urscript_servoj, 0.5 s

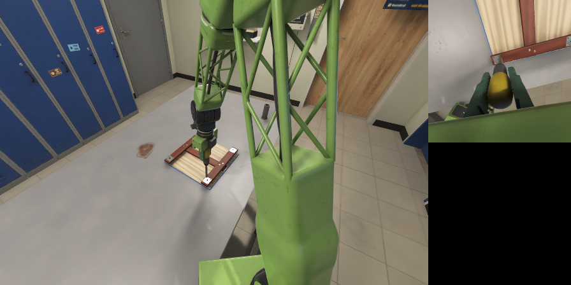R joints -19 21 135 4 22 -34, 555 179 183, 2 3 -100, 76 -64 -1, 34. Torso joints 580. Base. Head -5 42. Camera 23 187 748, 74 -7 -67, -9 -100 0
servoj([-0.3347, 0.3689, 2.3580, 0.0682, 0.3865, -0.5988])
rq_move(171)
set_torso([0.580])
set_base([0.000, 0.000, 0.0000])
set_head([-0.0886, 0.7332])

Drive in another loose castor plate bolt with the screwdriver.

servoj([-0.3344, 0.3738, 2.3596, 0.0792, 0.3803, -0.6090])
rq_move(200)
set_head([-0.0862, 0.7344])
